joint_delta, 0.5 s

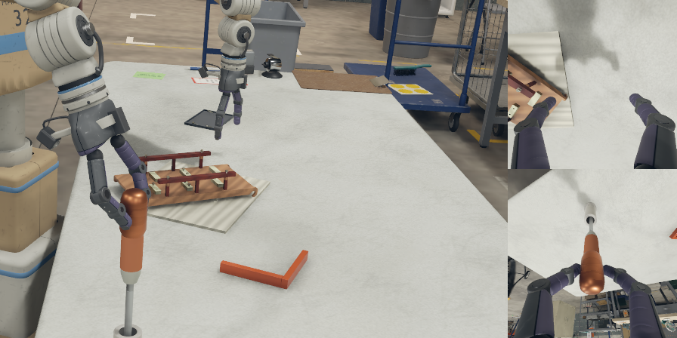R joints 116 55 -122 57 -62 17 11, 536 -558 286, 44 1 -90, 6 100 4, 29, tips 0 -24 145, 0 21 146. L joints 86 51 -102 91 -74 -3 36, 390 383 99, 0 0 -100, 6 100 0, 114, tips 0 66 146, 0 -65 147. Torso joints 533. Base. Camera 912 -1478 739, -22 91 -36, 96 27 9

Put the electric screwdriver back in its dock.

R422522520527568468517485t500523491i500466484 Lt500499500i500500500
